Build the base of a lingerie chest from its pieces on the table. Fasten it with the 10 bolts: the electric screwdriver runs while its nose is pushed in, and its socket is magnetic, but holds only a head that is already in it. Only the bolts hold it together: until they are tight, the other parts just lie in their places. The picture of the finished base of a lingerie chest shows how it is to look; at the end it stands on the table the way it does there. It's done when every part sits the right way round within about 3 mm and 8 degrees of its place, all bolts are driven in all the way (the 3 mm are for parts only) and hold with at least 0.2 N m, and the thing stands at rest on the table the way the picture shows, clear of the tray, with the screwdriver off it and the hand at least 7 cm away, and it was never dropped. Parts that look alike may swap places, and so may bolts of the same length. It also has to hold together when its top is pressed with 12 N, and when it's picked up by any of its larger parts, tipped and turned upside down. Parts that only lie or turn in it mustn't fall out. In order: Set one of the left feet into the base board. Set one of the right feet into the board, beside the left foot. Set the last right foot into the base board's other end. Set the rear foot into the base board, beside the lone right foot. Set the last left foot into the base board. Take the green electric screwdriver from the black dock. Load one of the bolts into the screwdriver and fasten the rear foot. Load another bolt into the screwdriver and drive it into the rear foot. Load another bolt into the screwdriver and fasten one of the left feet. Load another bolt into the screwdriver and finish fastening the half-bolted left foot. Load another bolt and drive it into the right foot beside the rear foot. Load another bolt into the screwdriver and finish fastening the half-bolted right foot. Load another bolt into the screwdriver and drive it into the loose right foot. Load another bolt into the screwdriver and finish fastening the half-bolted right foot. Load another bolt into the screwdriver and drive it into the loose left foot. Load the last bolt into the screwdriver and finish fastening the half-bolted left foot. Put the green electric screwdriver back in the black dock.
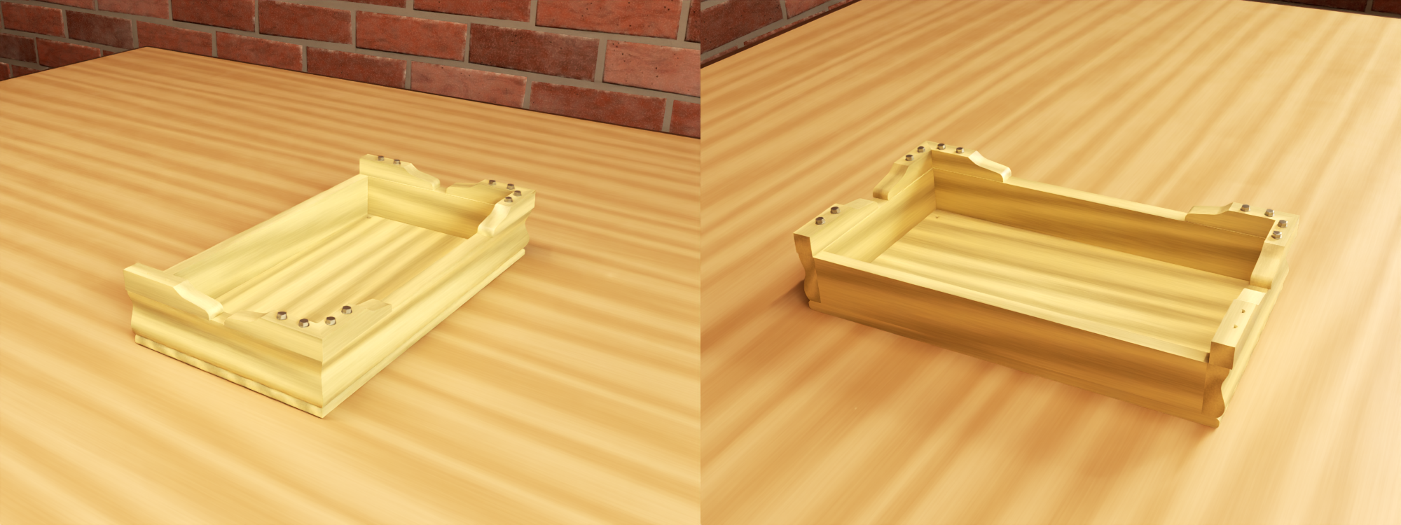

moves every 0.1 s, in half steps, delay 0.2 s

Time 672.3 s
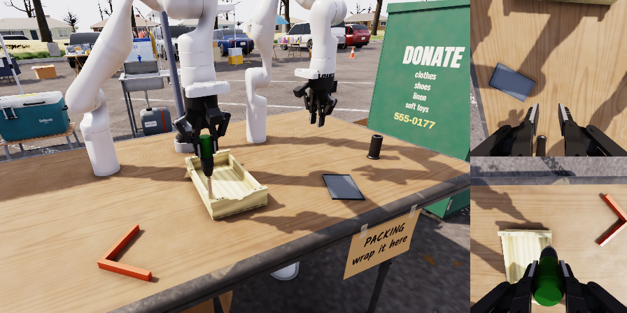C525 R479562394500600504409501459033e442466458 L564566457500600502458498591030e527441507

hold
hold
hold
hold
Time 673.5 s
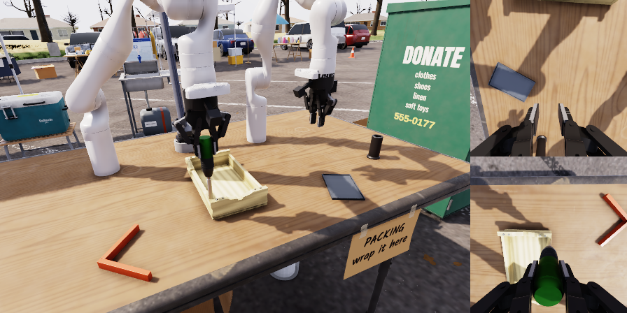C525 R479563394499600504409501459033e442466458 L564566457500600502458498591030e527441507

hold
hold
hold
hold
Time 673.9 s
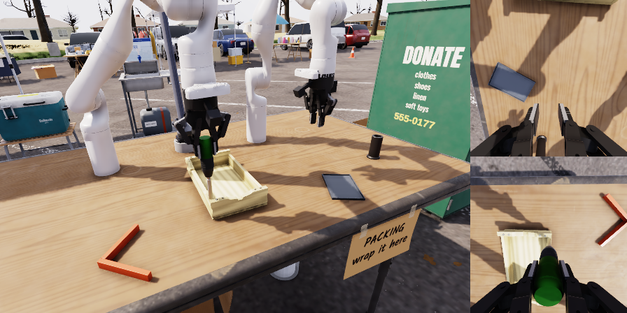C525 R479563394500600504409501459033e442466458 L564566457500600502458498591030e527441507

hold
R497512503
hold
hold
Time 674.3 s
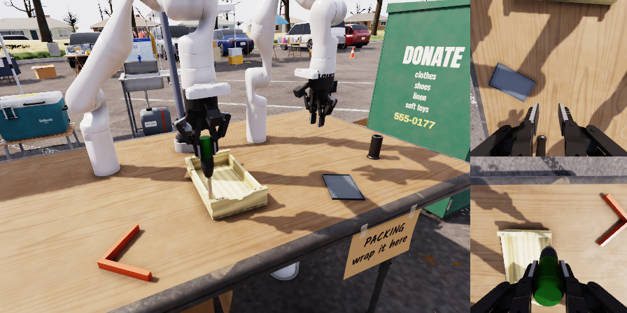C525 R479563394499600504409501459033e442466458 L564566457500600502458498591030e527441507

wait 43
L498500499500498500500
R498510501 L494498498498492501500
R498506501 L488496497498482501500
R496502499502500499500 L483490495497468503500e488498507
R493502496504500495500 L475488493494458507500
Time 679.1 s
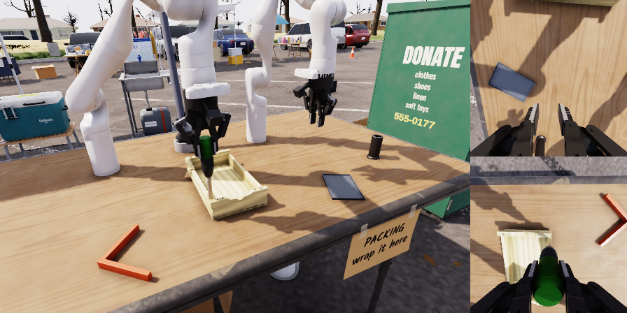C525 R479563394499600504409501459033e442466458 L563566456500600502456498590030e527441507

R488500492505500491500 L471484492493450508500
R482500491506500485500 L469484491493446508505
R474502488508500479500 L467482490495444509500
R470504487509500478500 L467482490495444511500
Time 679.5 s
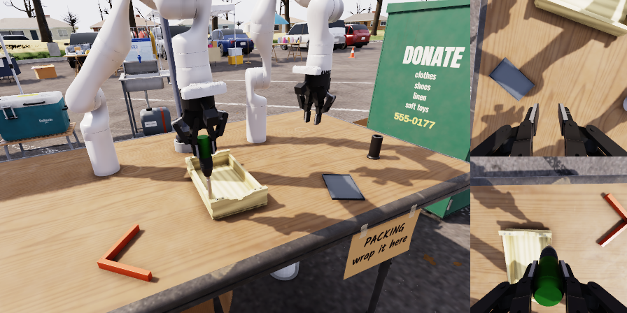C525 R478562393503600506409505459033e440464456 L559563455496600497432499573030e525440510

R470506487511500478500e468482468 L468484488495446511500
R472506488511500478500 L470484489496446513503
R472508488511502476500 L469486491498446514500
R474508488509500478500 L467484490498448514504e488496519
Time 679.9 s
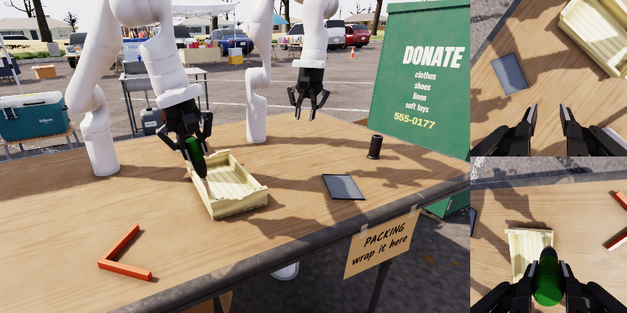C525 R472563391519597514411523460033e432459450 L552559452491599491408496540035e523439515

R476508491508500479500 L467484490498450514500
R478508491508500481500 L472484490498450514504
R479504492509500484500 L472484490497450516500e488496519
R481500492506500487500 L469484491499450516503
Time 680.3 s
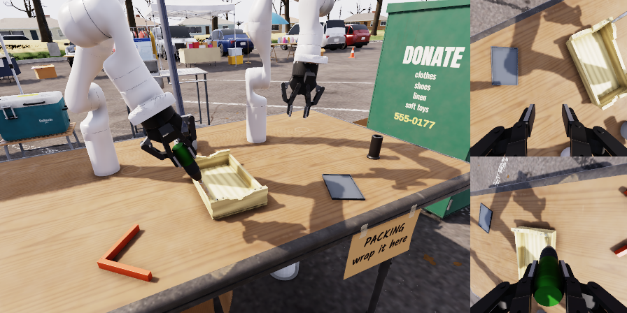C525 R466564388535592520416540462033e425457441 L545556450486598485401486502042e521438519

R483490493505502491500 L469484491501448517500e488498519
R487480494505504497500 L469482491501448519504e487498521
R494476498506506500500 L469482491501450519500
R504478507510508503500 L471486492501452519500
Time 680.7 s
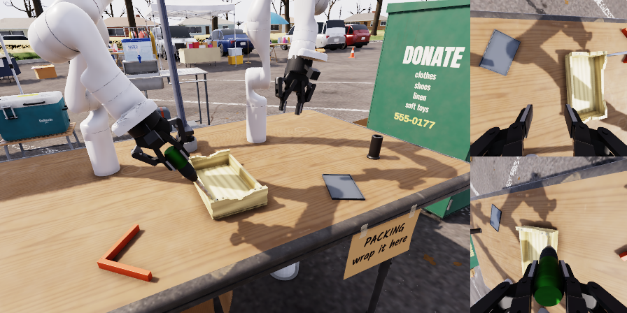C525 R463565387543587524421549464033e422457435 L540553448482596479407476470049e519437523

R511482514513512506500 L473486492503456518500
R517486520514516508500 L473486492503458518500
R522490523516518509500 L474486490503458518504
R526492524519520508500 L476486491503458520500
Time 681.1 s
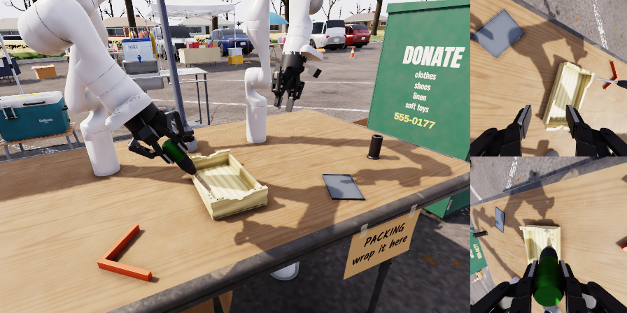C525 R463560388543586528418550473033e421456435 L533549445478593472432464436053e518437528

R528492525519520508500 L475486493503460520500
R526492524518520509500e520508510 L475486493503460520500
R528490527518518509500 L473486492505460520500
R526492526518520509500 L473484492505460520500
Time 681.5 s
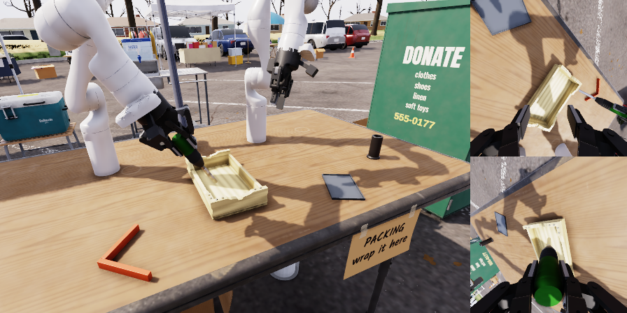C525 R468558393542585532412546492033e424457437 L528546443474591466460458419057e520436534

R528492527518520509500 L473486492506460523504
R527492529520522510500 L471486492505458524500
R529490529519522512500 L474484490505456524500
R531488530521522513500 L471482492507456525496e498500520
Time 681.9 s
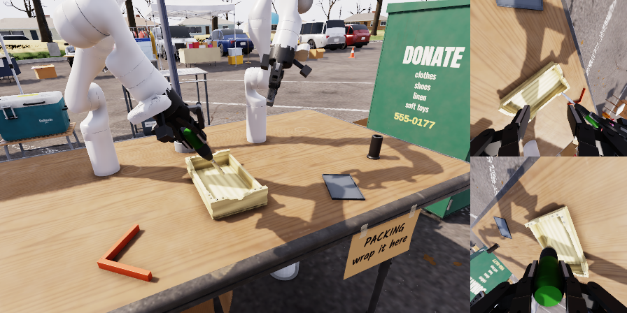C525 R473557398540584536409540509033e427459440 L523544442472588462488457410057e522436538

R533488530521522513500 L469482491509456528500
R530490532521522514500 L467482490510452530500e491500516
R530492532521522514500 L467482490510454530500
R532492532523522515500e522514509 L469482491509454532500e487500515
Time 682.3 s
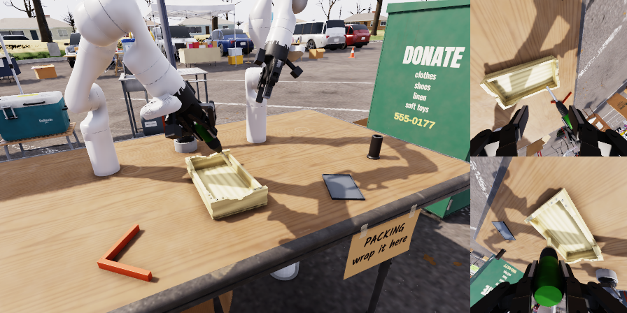C525 R480555405539582543409527531033e430460442 L517540439469584456529464411060e523436542

R533490530521522514500 L468484488509454532500
R529492527519520514500 L466486488511456533500
R525492522516518511500 L467494486510462530500
R518494518512512508500 L468508480508470523500
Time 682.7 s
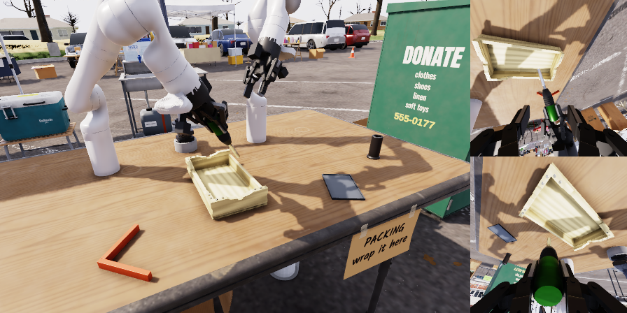C525 R487553412536579549413510549033e435463444 L510537437466580451564481425058e521437545

R510494509507506504500 L469524476506480516500
R503498503503504503500 L472534473502490509500
L478536475499496504500
R500498500 L485530481
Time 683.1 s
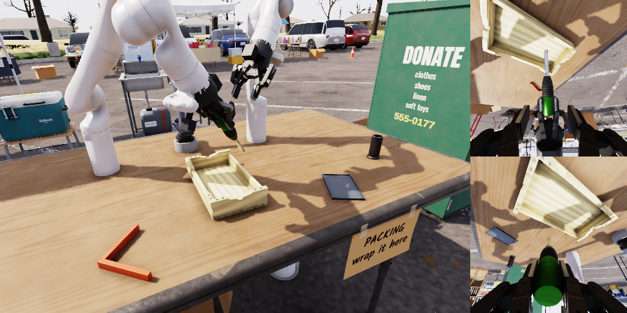C525 R491552415536578552418500557033e436464445 L504538433464577448581498441058e521436543

L491518489500500500500
L495508494
hold
L500500500
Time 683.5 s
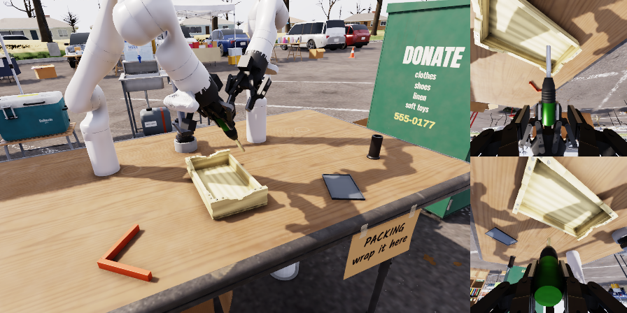C525 R491552416536578552419499558033e436464445 L500544429464577447582500443058e521436535

hold
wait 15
L497506495
L494512492
L491520487500502500500
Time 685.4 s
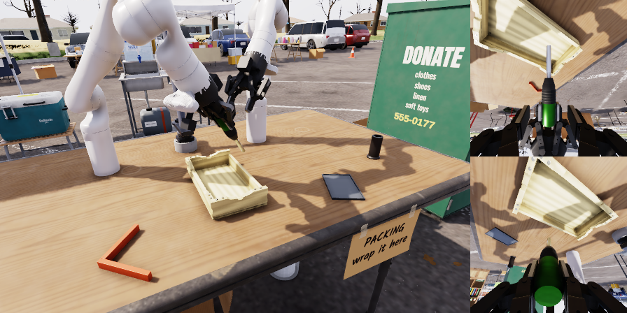C525 R491552416536578552419499558033e436464445 L500545429464577447582499443058e521436534

L489524482499502502500
L489530480
L489530480
L489528482
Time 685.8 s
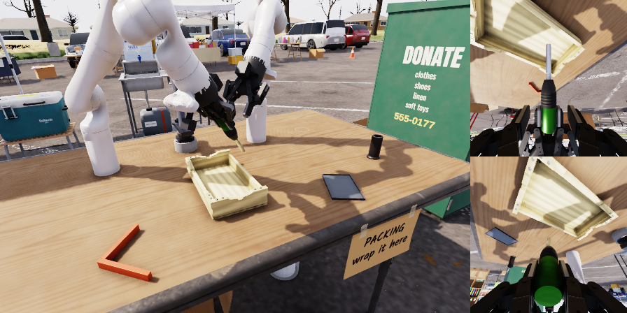C525 R491552416536578552419499558033e436464445 L499548427463577447582499442058e521437528

L489528482
L488524484
L490524485500500500500
L491516489
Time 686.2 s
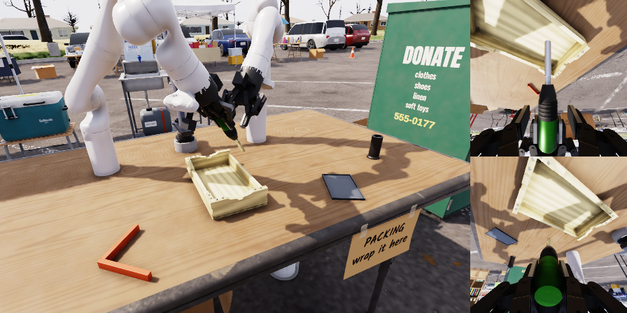C525 R491552416536578552419499558033e436464445 L496555422463576448582500442058e521438520

L493512494
hold
hold
L501498498
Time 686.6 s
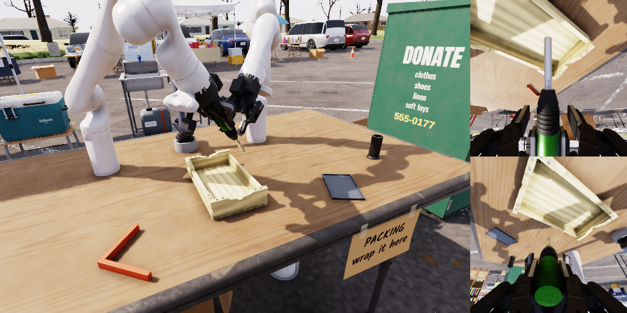C525 R491552416536578552419499558033e436464445 L494559419463577448581500442058e521439514

L500500500500500500460
L500500500500500500460
L500500500500500500460
L500500500500500500460
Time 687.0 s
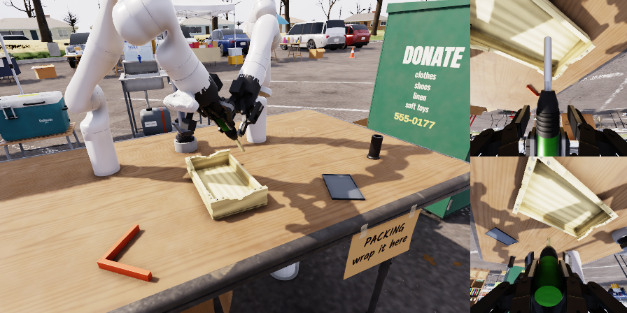C525 R491552416536578552419499558033e436464445 L494559419463577448582500442058e521439514

L500500500500500500467
hold
hold
hold
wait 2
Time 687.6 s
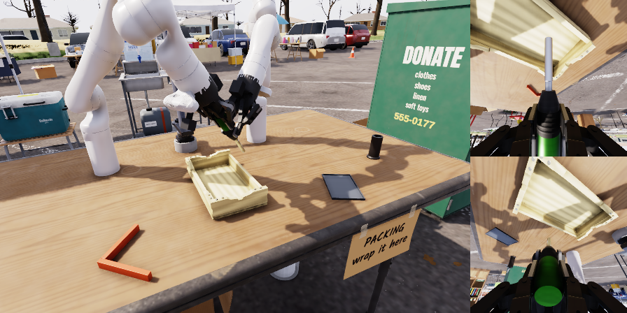C525 R491552416536578551419499558033e436464445 L494559419463576448582500442032e521439514

hold
hold
hold
hold
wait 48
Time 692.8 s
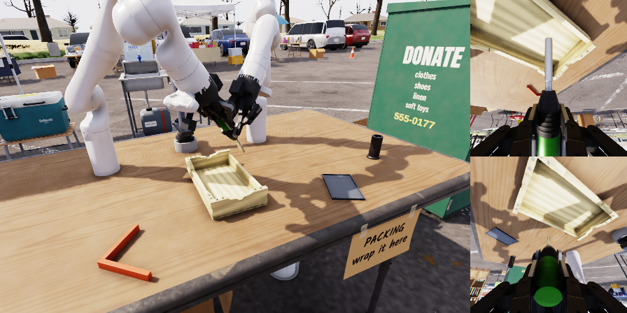C525 R491552416536578552419499558033e436464445 L494559419463576448582500442032e521439514

hold
hold
hold
R500500500500500500525
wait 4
R497496497 L500498500
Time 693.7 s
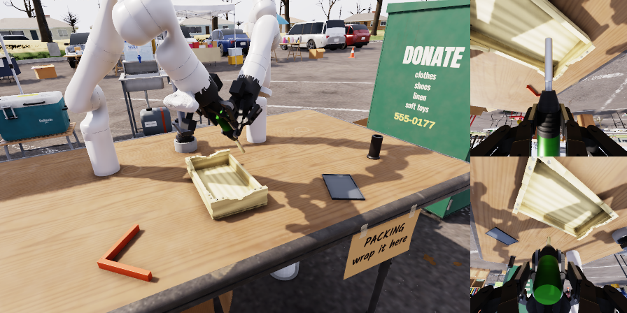C525 R491552416536578552419499558058e436464445 L494559419463577448582500442032e521439514

R493490494 L501500502
R489480486 L503504503
R485470481 L505506506
R477464472 L506510508
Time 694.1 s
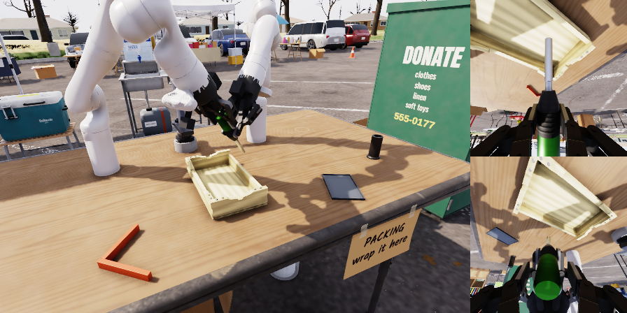C525 R490551415536578552419499558058e436464444 L494559420463577448582500442032e521439514

R470460468499500502500e488496484 L510510509
R458470467496500505500 L524510509498498499500
R444484469492498506500 L541506508496496499500
R426504470489500509500 L564502510496492501500
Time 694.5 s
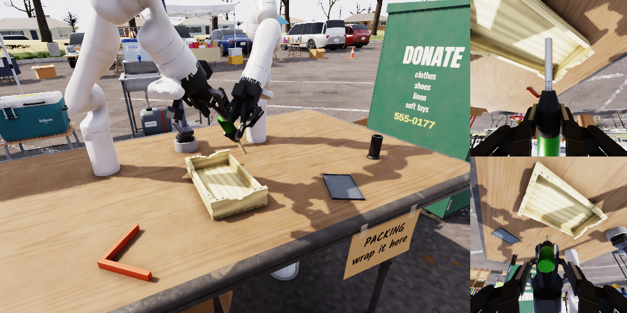C525 R484543409536578551419499558058e433462442 L496562421463576447582500442032e521439513

R411518470484500512500 L583496508494490500500
R402528471481500515500e484482520 L597494512494488500500
R400532473481498515500 L601492511492486500500
R398534472480500517500 L605492512492486500500
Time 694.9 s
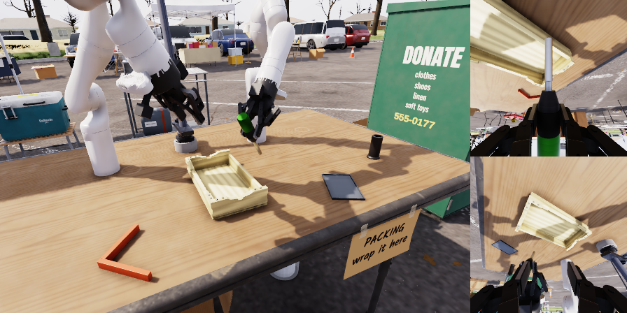C525 R471544403531584544419499558058e428458442 L508562423466575443584498446032e524439514

R396534471478500517500 L607494513492486500500
R396534471478500517500e483484522 L607494513492486500500
R396534469480500517500 L604494514492488500500
R398534472480498517500 L606494515489486501500
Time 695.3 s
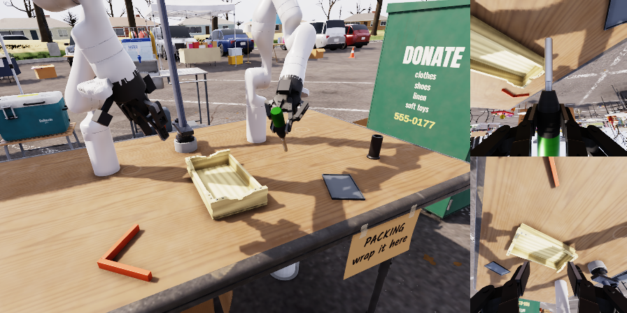C525 R449551396522592532419499559058e424454446 L530560426472571436589495455032e528439516

R398534472478498518500 L607494519489486501500
R398532472478500518500e491490518 L605492520489486501500
R396530469478500517500 L603488524489486501500
R402528471481500515500 L602490528489486503500
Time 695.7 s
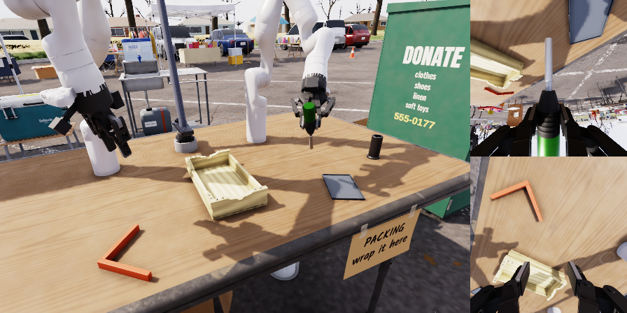C525 R425559389510598517419498558058e420451449 L555559430479566427594492466032e535440513

R416526475483500514500 L603490532487486502500
R437520481486500513500e500498506 L600492536487486502500
R456514487489500509500 L597490539484486504500
R477508493 L593490544484486504500
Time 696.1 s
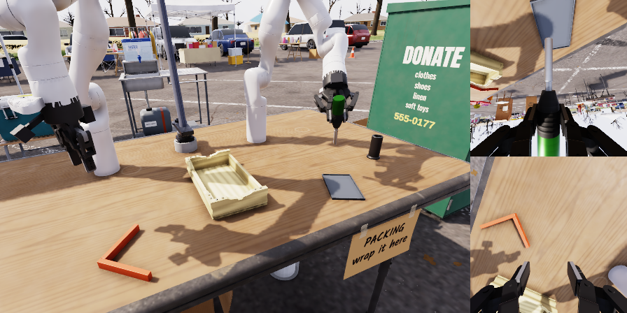C525 R406565383501600504419498559058e417450449 L577557437486559420597490476032e545443511

L594490551484486504500
R499500498498500501500 L590490554484486504500
L587490557484486506500
L584490560484486506500
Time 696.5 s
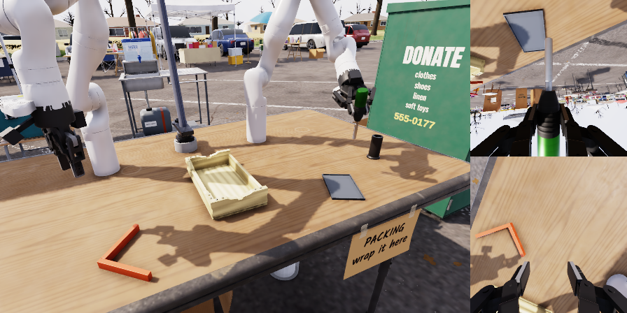C525 R401566382498600501419498559058e417450450 L597555447494550414599491488032e558447510

L583488566482488505500
L580488567482488505500
L577490571482488505500
L570494567482490505500
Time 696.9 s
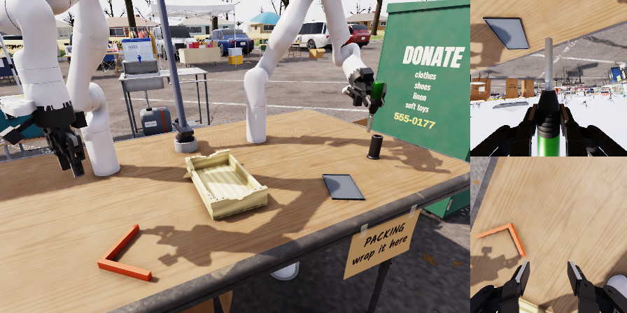C525 R401566382498600500419498559058e417450450 L614553461501539408600494498032e574454515

L564498565482490505500
L551506553486492504500
L538514540489494503500
L521522521493496502500
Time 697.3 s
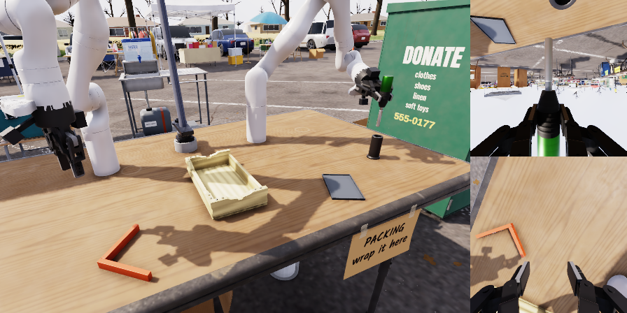C525 R401566382498600500419498559058e417450450 L629552475506528404600498506032e588462524

L510526509
L502524501
L500520500
L500512500
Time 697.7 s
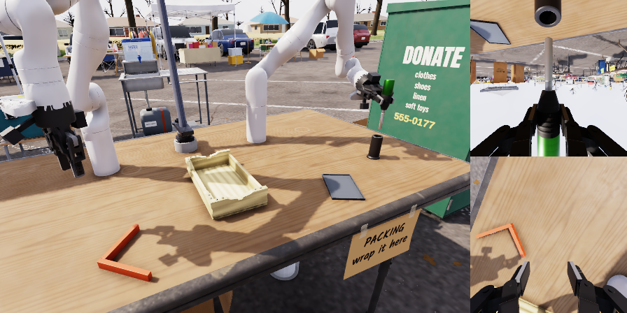C525 R401566382498600500419498559058e417450450 L633556480508524403600499508032e596469529

L500506500
L500504500
hold
hold
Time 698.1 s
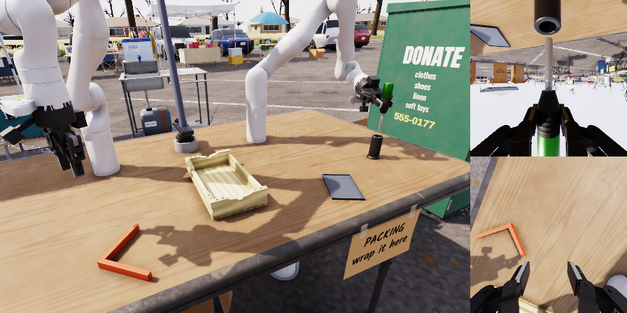C525 R401566382498600500419498559058e417450450 L633559480508524403600499508032e598472529

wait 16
L500502500
L499508502
L499518502
L498526501
